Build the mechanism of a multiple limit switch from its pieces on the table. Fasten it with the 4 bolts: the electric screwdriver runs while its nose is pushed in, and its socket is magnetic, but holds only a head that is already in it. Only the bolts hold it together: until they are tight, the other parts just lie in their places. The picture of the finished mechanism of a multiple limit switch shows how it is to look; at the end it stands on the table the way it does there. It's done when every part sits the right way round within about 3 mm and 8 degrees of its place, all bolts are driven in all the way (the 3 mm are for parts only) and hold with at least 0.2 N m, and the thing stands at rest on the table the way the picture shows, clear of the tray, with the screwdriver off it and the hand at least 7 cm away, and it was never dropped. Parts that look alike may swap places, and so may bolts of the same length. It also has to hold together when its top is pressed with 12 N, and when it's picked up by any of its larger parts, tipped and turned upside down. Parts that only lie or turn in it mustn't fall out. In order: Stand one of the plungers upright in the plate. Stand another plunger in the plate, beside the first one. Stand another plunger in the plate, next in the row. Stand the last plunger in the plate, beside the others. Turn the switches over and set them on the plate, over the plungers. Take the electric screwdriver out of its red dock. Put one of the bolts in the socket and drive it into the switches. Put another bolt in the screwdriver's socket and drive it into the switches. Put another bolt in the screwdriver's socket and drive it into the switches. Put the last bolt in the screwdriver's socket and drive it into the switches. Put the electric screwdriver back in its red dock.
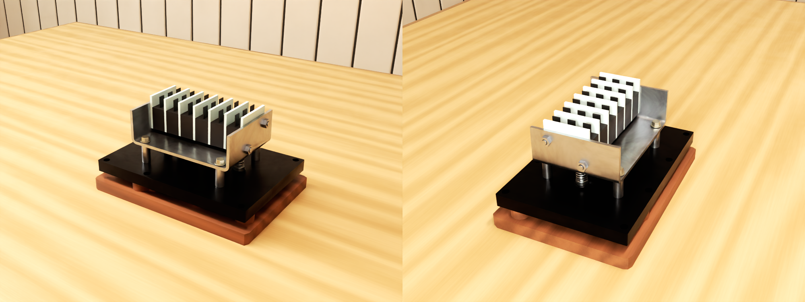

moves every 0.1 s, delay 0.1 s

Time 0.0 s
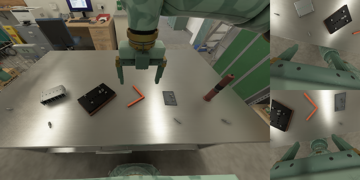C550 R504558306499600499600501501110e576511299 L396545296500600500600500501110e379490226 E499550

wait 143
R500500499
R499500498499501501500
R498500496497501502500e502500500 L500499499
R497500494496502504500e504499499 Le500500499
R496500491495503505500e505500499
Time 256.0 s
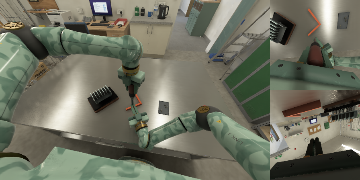C550 R497630325467500595405500467005e569583283 L496593324500600500586500449037e425529317 E510550

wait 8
R500500499500500500516
hold
hold
hold
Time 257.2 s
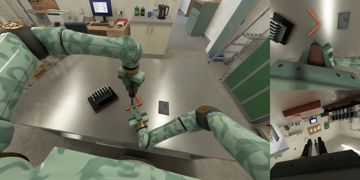C550 R497630325467500595405500467021e569583283 L496593324499600500586501449037e425529317 E510550

L501496499
L500493499
R501499498e504503497 L500490499
R502499495 L500488500
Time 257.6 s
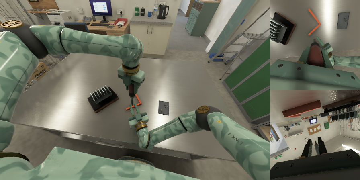C550 R497630325467500595405500467021e569583283 L496592324499600500586501449037e425528317 E510550

R502499493e507506495 L501488500
R503500492 L500489500
R503500494 L500492499
hold
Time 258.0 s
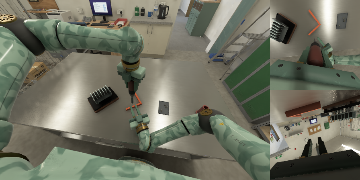C550 R498630322468500595405500468021e573586281 L496587324499600500586501449037e425525316 E510550

hold
hold
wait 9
R501500498500500500514 L499498500
R504500495499500500500 L495499503
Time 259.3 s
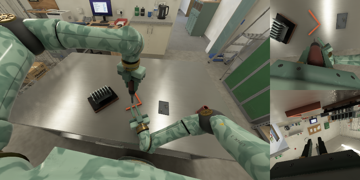C550 R498630322467500595405500467023e573586281 L496587324499600500586501449037e425525316 E510550

R509502493496501499500 L490499507
R516505497489503496500 L484500511
R522509502482505494500 L478500516
R527512506477506493500 L472501521
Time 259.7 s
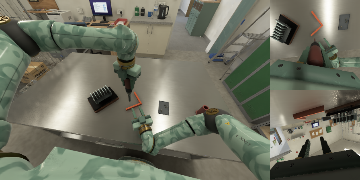C550 R503632321471513595404500471035e577584280 L490587328500600500586501449037e421526315 E510550

R532513507473507492500 L468501524
R534513505471507493500 L466501524
R535512503470507493500 L464501524
R535512504470507494500e516460510 L465501525
